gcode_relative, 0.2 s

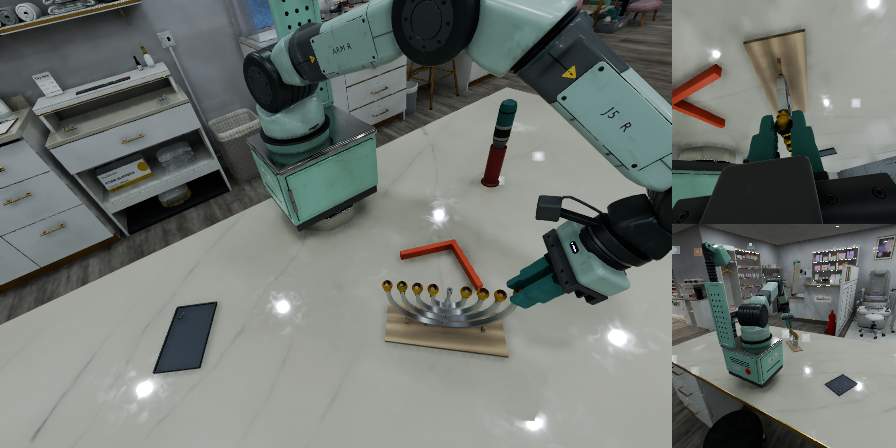R 528 73 899, -35 -38 -86, 73 -68 0, 17. Camera 637 -253 1330, -67 29 -68, 51 84 -15

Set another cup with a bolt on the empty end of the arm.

G91 G1 X1.6 Y-1.7 Z-1.0 A0.0 B0.0 C0.0 S14.2
